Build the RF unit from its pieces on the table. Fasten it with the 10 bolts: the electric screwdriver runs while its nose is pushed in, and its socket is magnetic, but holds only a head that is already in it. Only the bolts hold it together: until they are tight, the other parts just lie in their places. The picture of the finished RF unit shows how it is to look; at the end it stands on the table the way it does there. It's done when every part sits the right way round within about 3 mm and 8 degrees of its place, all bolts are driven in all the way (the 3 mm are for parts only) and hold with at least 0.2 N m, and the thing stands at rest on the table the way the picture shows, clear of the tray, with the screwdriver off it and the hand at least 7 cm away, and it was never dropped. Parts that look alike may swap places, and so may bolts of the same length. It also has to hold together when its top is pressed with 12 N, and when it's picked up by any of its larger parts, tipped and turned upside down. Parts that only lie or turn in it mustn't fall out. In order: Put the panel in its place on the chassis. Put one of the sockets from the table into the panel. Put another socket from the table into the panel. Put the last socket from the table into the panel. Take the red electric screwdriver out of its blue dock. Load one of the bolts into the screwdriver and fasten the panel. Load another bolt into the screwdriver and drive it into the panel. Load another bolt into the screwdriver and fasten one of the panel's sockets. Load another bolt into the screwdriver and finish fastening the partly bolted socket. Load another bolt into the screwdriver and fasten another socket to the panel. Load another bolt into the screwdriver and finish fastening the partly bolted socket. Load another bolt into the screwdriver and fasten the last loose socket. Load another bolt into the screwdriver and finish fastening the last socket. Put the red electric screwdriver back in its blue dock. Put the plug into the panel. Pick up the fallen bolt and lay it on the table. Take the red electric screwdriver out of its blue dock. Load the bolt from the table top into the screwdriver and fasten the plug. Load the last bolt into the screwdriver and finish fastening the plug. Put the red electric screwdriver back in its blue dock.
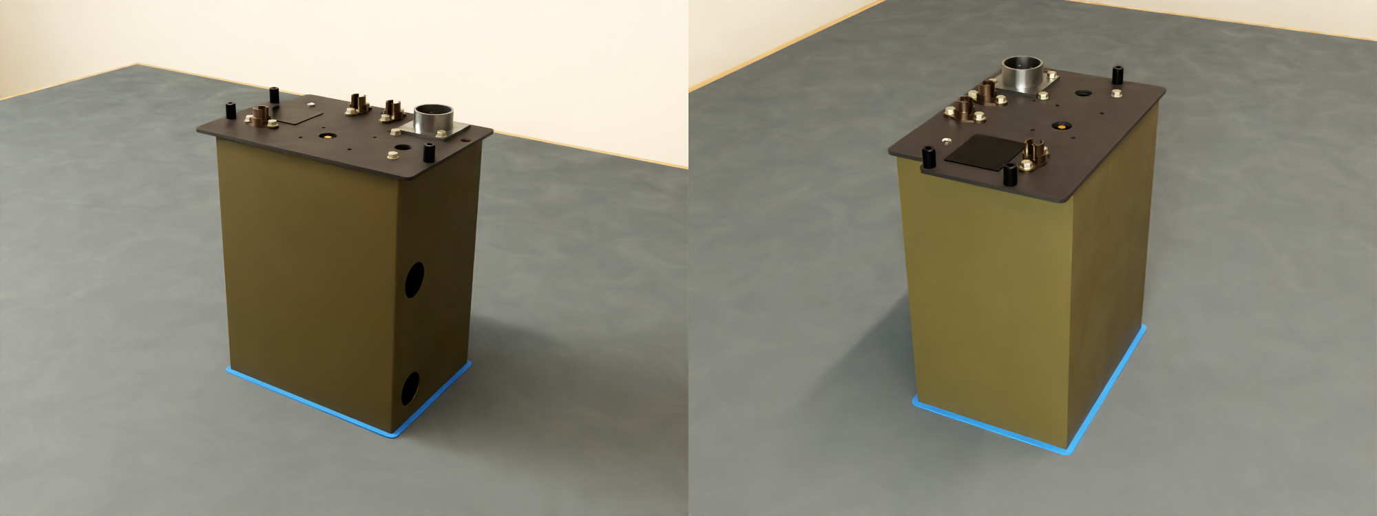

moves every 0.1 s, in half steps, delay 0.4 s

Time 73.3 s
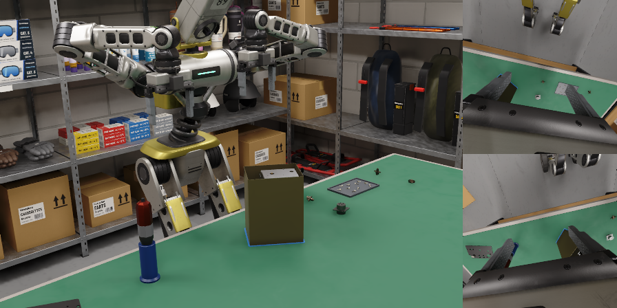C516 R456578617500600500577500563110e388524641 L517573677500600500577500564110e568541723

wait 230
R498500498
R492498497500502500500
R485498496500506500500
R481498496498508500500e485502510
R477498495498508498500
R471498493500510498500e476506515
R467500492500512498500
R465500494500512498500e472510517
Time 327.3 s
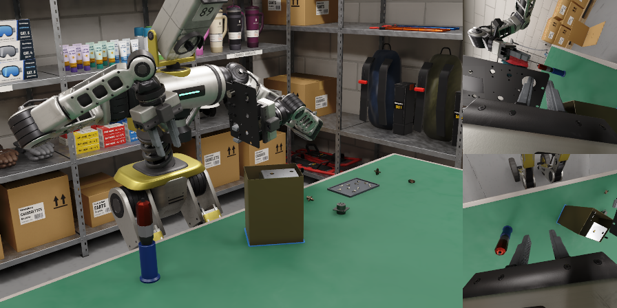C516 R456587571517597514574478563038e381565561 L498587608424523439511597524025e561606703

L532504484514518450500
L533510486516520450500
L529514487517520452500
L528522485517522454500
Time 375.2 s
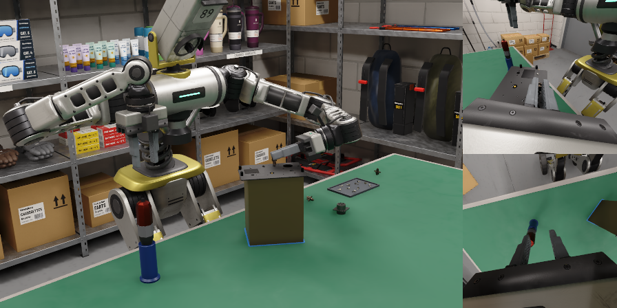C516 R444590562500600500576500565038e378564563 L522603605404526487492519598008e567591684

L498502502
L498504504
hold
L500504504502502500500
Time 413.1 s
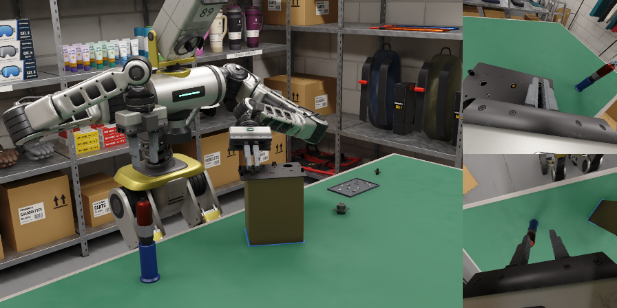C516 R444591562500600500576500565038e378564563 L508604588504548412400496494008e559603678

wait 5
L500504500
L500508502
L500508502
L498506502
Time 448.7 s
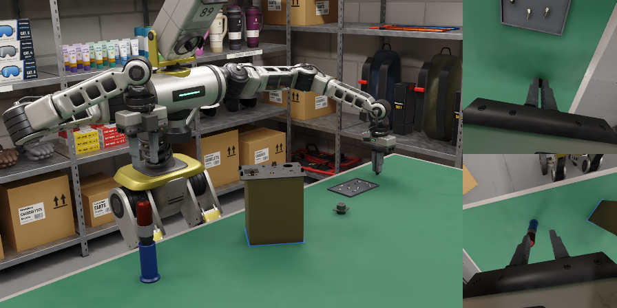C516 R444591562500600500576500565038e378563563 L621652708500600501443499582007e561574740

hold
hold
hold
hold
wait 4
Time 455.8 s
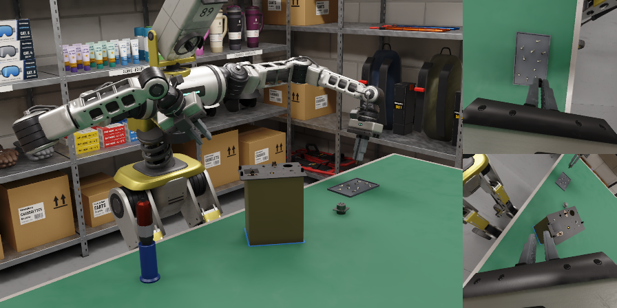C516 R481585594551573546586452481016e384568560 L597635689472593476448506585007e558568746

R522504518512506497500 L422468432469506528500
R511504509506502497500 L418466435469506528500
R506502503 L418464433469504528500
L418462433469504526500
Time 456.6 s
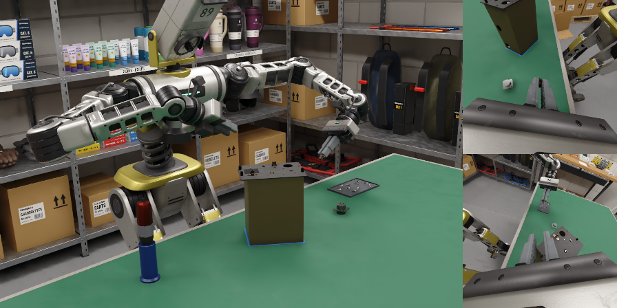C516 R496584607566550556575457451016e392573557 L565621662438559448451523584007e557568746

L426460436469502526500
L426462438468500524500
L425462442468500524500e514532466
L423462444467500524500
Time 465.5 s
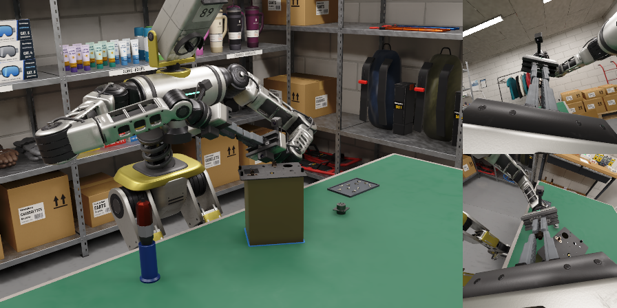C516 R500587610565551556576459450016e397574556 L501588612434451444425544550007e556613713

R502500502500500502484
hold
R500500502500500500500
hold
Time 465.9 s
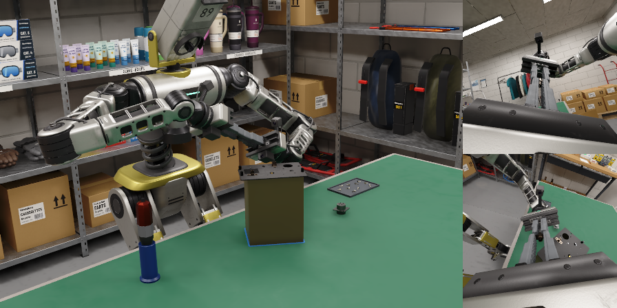C516 R501588611565551556576459449016e398574556 L501588612434451443425544550007e556613713

hold
hold
hold
hold
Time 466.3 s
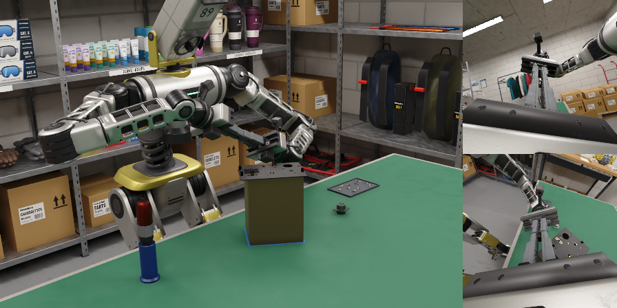C516 R501588611565551556576459449009e399574556 L501588612434451444425544550007e556613713

hold
hold
hold
hold
L498500498500500500514
L498500498500500500511
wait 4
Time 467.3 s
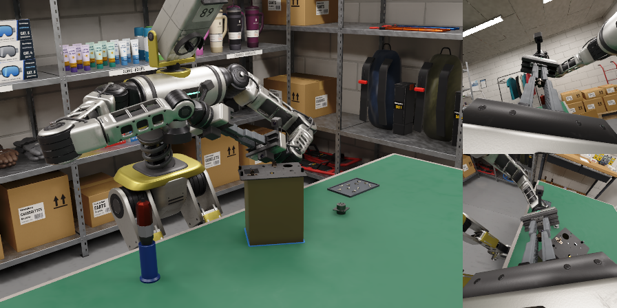C516 R501588611565551556576459449009e398574556 L501588612434451444425544550020e556613713

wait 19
L500500500
L504504502
L511508505e495504509
R500500498 L517512512
L524514519502500496500
R498498496500502504500 L531516525503498490500
R497498494499506508500 L533516528506498481500
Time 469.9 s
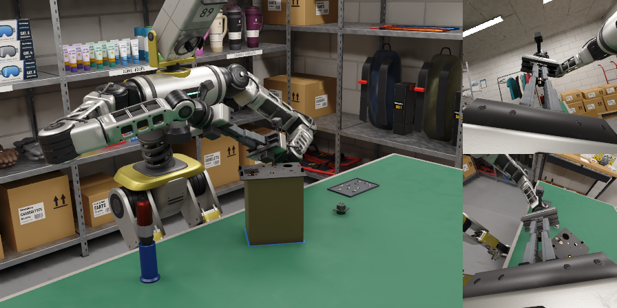C516 R501588611565551556576459449009e399574556 L502589612434451444425544550018e556613713

R501502492498512518500 L536514532509496469500
R507506493495518529500 L540510536509494459500
R515514492492526539500 L541506538512496450500
R521518492491534547500 L540500536514496444500
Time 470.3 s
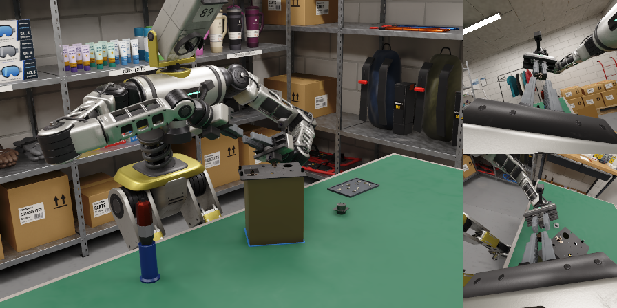C516 R500588611565552555576461448009e398574556 L507592616432455442427547550018e556610718

R527522491488544554500 L540500536513498440500
R531524490484550556500e606424510 L540500536515500440500
R531524490482554552500 L540500536515504440500
R529524491479556549500 L541500538515506440500
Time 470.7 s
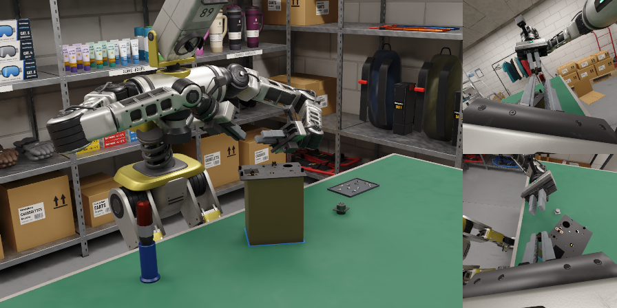C516 R502589609560566546575474440009e405567554 L515594623424480438441562552018e561594729

R527522491475558545500 L543502537515510440500
R525520493474556539500 L545500539517512442500
R523520493476548533500 L549500541518514444500
R519520494479540525500 L549500543520518443500
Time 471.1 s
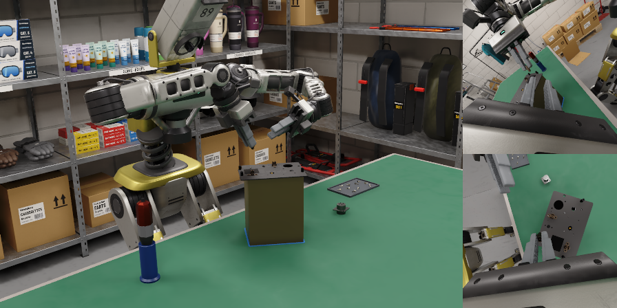C516 R509595607536592516552494415009e427553557 L525594632426526439477576560018e562577737

R514518496484530516500 L549500543522520443500
R508516499489520511500 L547498541522522445500
R504512500493510507500 L549496541524524447500
R502508500 L551494540526526449500e520494460
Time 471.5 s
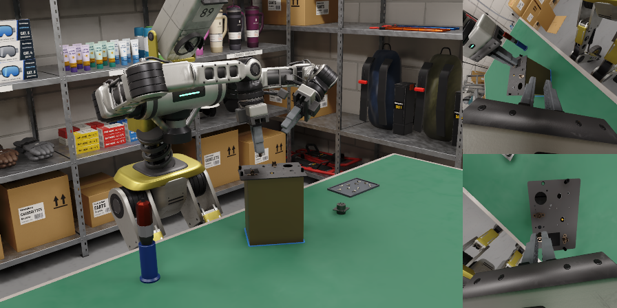C516 R514600605510599489519487403009e449543567 L535594641440563451516570570018e562571739

L551494540527526453500
L547494541527526457500
L542498535526524463500
L533496526523520469500e511490475
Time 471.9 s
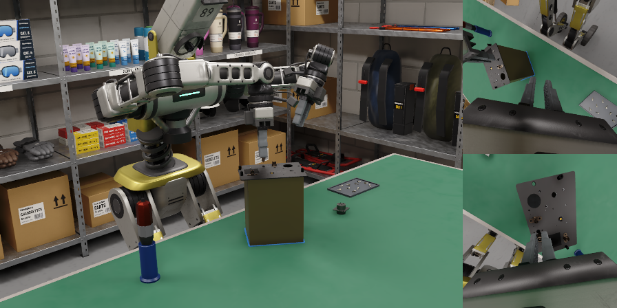C516 R516602605501598481507481402009e457541574 L544593649462587469547548574018e565571733

L522498518516514480500
L513496511511510487500
L505500506
L500500502
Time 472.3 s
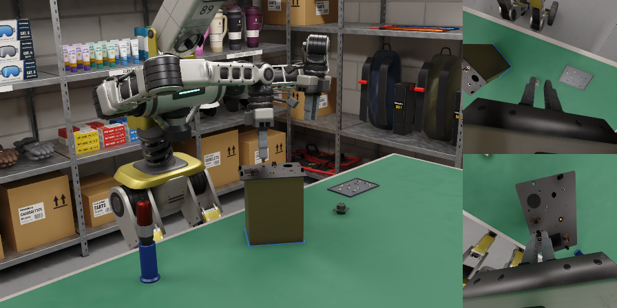C516 R516603605501598480507480402009e457540574 L556591658492599493572511569018e568570726

hold
hold
hold
hold
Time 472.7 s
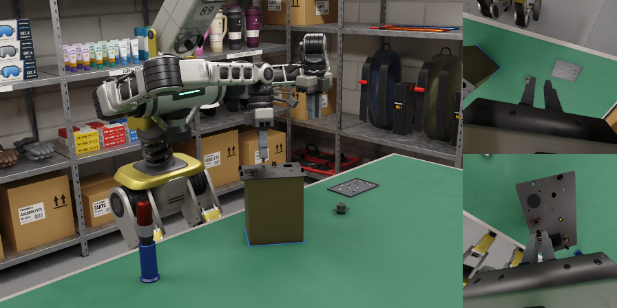C516 R516603605501598480508480402009e457541574 L558591660500600500576500565018e569568724

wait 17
R500506500
R500510500
R498512500500500498500
R498510498
R500508498
hold
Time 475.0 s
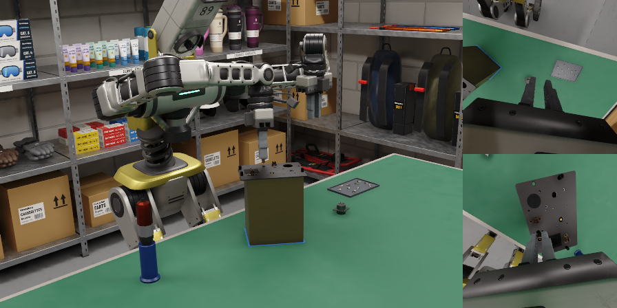C516 R516603605501598480507480402009e457541574 L558591660500600500576500565018e569568724

R500504500
hold
R500502500
R500502502
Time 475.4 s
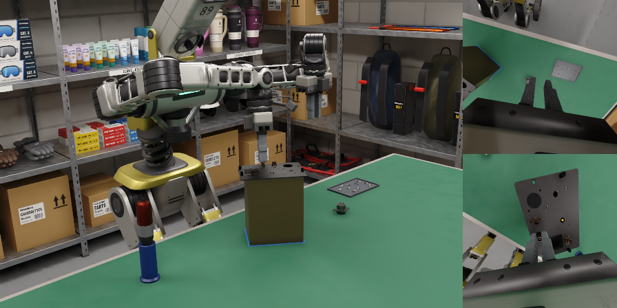C516 R516606605502598480507480402009e457542573 L558591660500600500576500565018e569568724

R500502504
R500504504
R500504504
R498504504
hold
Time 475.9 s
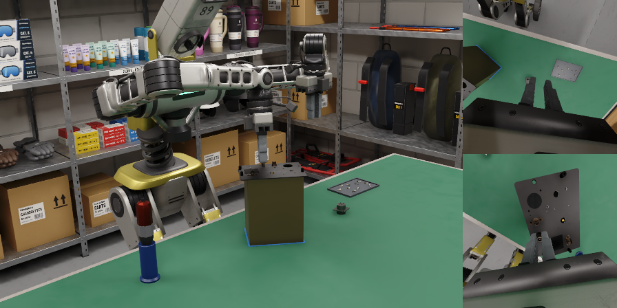C516 R516606605502598480507480402009e457542573 L558591660500600500576500565018e569568724

R498500502 L500500500
R498500504
R498502504502500502500
R498502502508500501500
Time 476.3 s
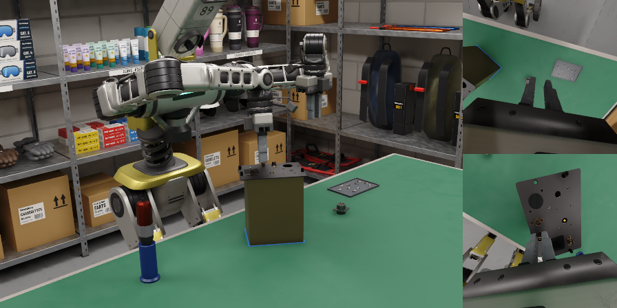C516 R516606605502598480507480402009e458542573 L558591660500600500576500565018e569568724

R498502500516500502500
R500502498522500501500
R500502496522500501500
R500502496516500502500
R500502496512500503500
R502500496
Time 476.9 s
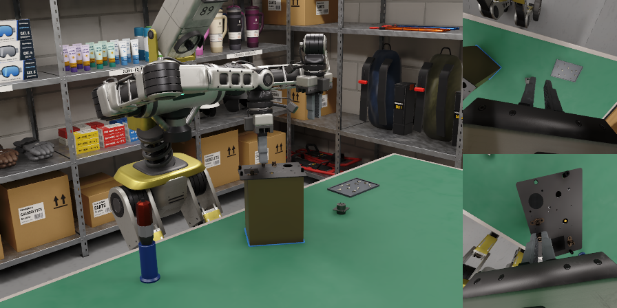C516 R516607605502599483507483402009e456544572 L558591660500600500576500565018e569568724

R502500496502500500500
hold
R500500500
hold
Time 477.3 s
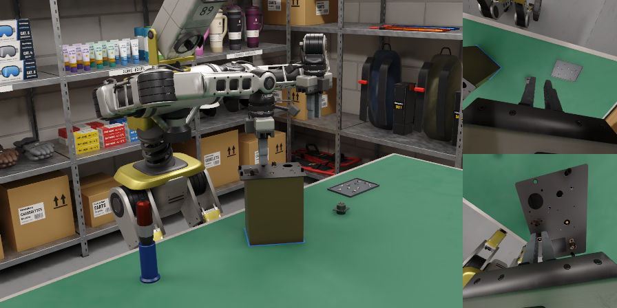C516 R516607605500600499507499400009e454547569 L558591660500600500576500565018e569568724

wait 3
R500504500
R500506502
R500508502
R500506502500502500500
R500504502
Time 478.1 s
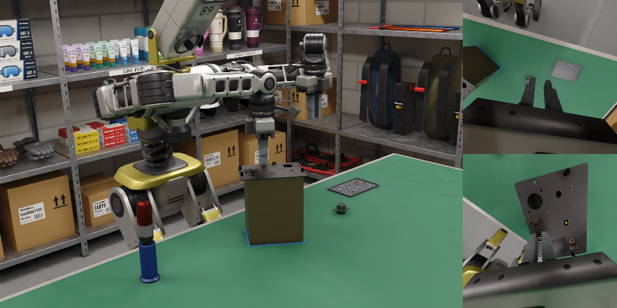C516 R516607604500600500507500400009e454548568 L558591660500600500576500565018e569568724

R500504502
hold
hold
hold
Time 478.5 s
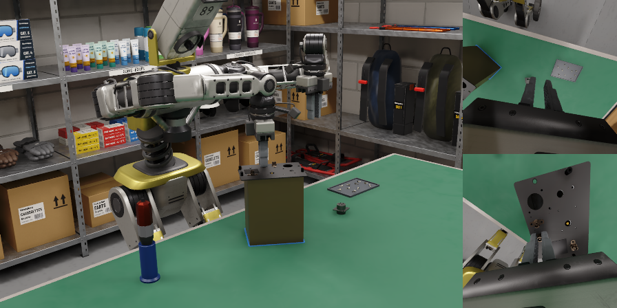C516 R516608605500600500507500400009e454548568 L558591660500600500576500565018e569568724

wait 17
R500502502
R502500502
R502500504
R502500504
R502500502
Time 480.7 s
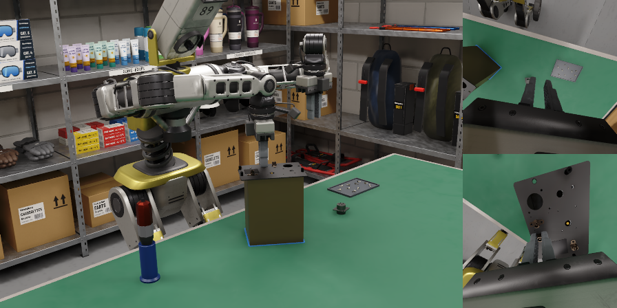C516 R516608605500600499506499400009e454548568 L558591660500600500576500565018e569568724

hold
R500500498
hold
hold
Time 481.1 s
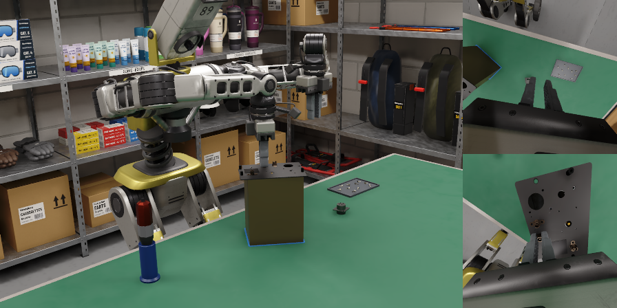C516 R516608605500600499506499400009e454548569 L558591660500600500576500565018e569568724

hold
hold
R500500498
hold
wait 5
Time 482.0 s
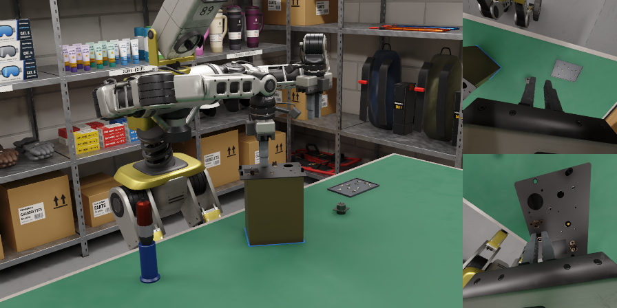C516 R516608605500600500506500400009e454548568 L558591660500600500576500565018e569568724

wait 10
R500502500500500500514
R500502500500500500508
hold
hold
hold
hold
hold
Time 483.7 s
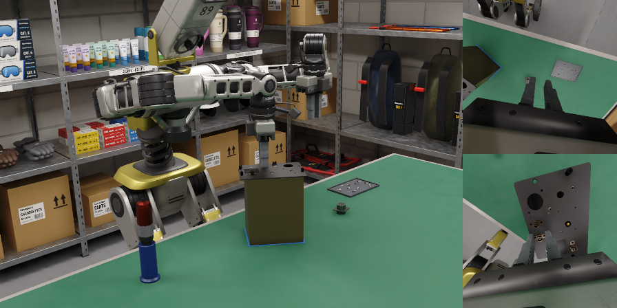C516 R516608605500600500506500400017e454548568 L558591660500600500576500565018e569568724

hold
hold
hold
hold
hold
hold
hold
hold
hold
hold
hold
hold
hold
hold
hold
hold
hold
hold
hold
hold
hold
hold
hold
hold
hold
hold
hold
hold
hold
R500502500
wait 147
L500500500500500500503
R500500500 L502504502500494500500e499490506
R500494500500500500503 L506508503500486500494
R498484500500498500500 L511512509500474500500e492490521
R498476498500496500508 L515520512500460500492
R489472491500490500500 L520528518500444500500
R478472480500482500505 L526534519500430500500
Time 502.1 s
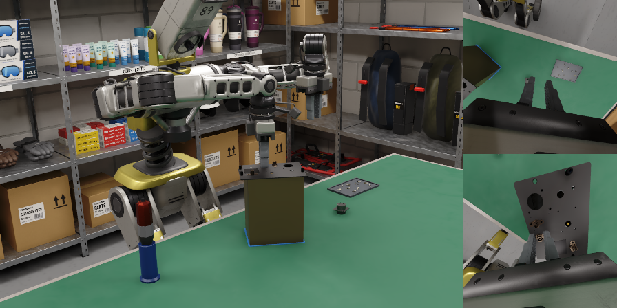C516 R516608605500600500506500400017e454549568 L558591660500600500575500566021e569568724

R464474470500472500500 L531536521500420500500
R453480459500462500505 L533542520500416500497
R442488450498450500500 L533544522500414500507
R431494441500440500505 L535542524500414500500
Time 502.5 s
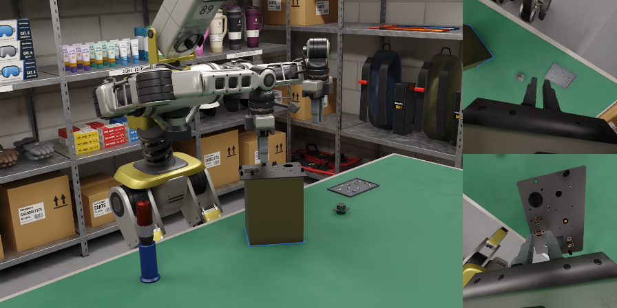C516 R515604604500600500510500400025e453546568 L562595663500600500553500585013e567567730

R423498438500436502500 L537540524500414500500
R423498438500436502506 L535542524500414500500
R424496438498436502500 L535544526500414498500
R424494434500436500504 L537544526502414498503
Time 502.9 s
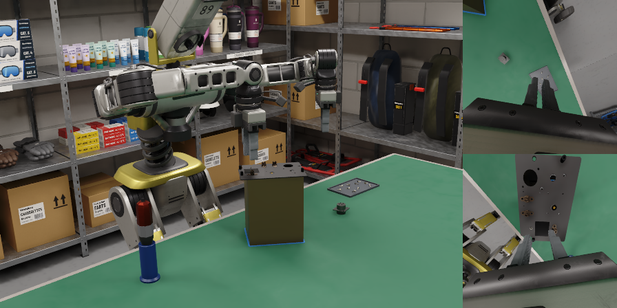C516 R506600596501600499537499407035e441546562 L569604667499600500494500600010e563567737

R424494434500436500500 L537542524500414500500
R424498436500434502500 L535540522500414500496
R425500440498434502500 L533540522500414500500
R425498440498436502500e417512512 L531538523500418500500
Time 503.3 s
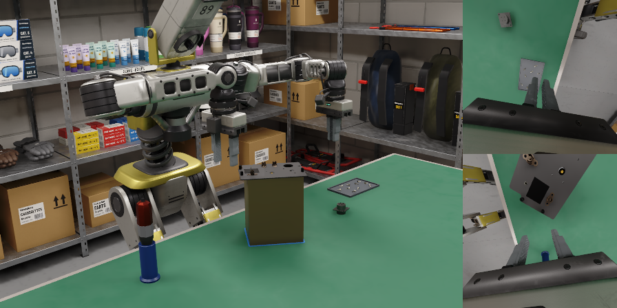C516 R489599582500600499576499435046e422550556 L576613673500600500435500576010e560566743

R424498438500436502500 L528534519500428498500
R424498436500434502500 L524530513500440498500
R426498436500436500500 L517522510500454500500
R428498438500440500500 L513514509500470500500
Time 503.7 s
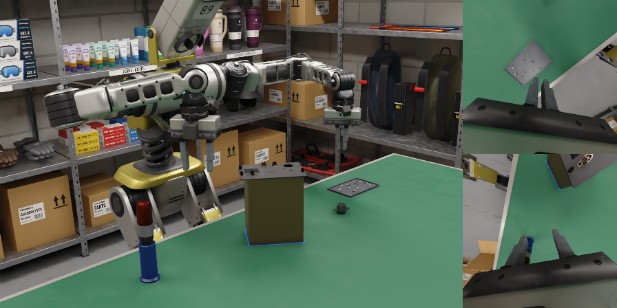C516 R475598570500600500596500472050e402555556 L583621677500600500404500529008e558566745

R438498447498448500500 L509508505500484500500
R449504458498456502500
R464508470500468502500 L500500500500498500500
R478510480500480500500
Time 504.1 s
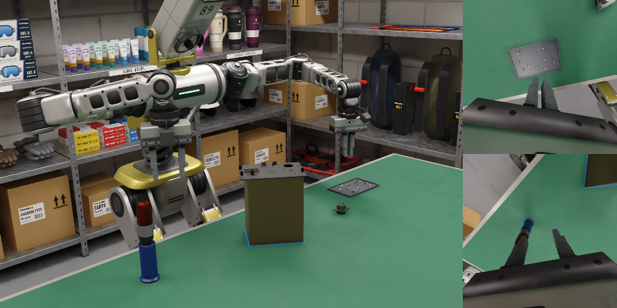C516 R456598555500600500597500525050e386558560 L589629681500600500403500476008e558566746

R489510489498490500500 L500500500
R498510496
hold
hold
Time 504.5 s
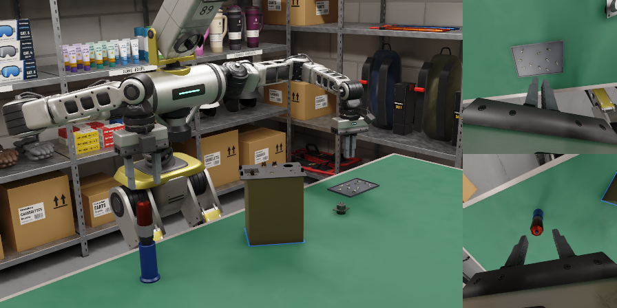C516 R445598546500600500584500554050e377560564 L590630682500600500405500468008e558566746

hold
hold
hold
hold
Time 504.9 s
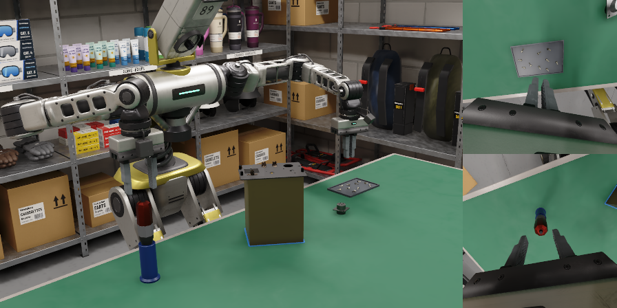C516 R444600544500600499581501558050e376561564 L590630682500600500405500468008e558566746

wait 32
R500502500500500500496
R500506500500502500500
R502514500500504500500
R502526500500506500500
R502540502500506500500
R500552502500506500500
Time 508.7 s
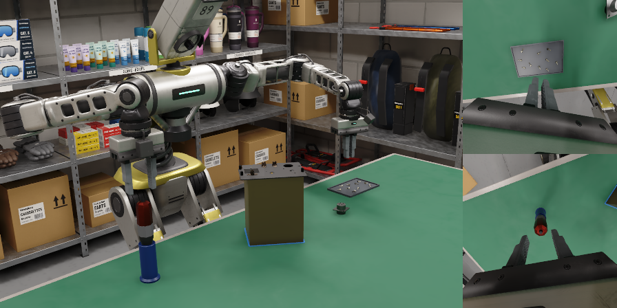C516 R444600544500600499581501558046e376561564 L590630682500600500405500468008e558566746

R500560502
R500560500500502500500
R500556500
R500544500
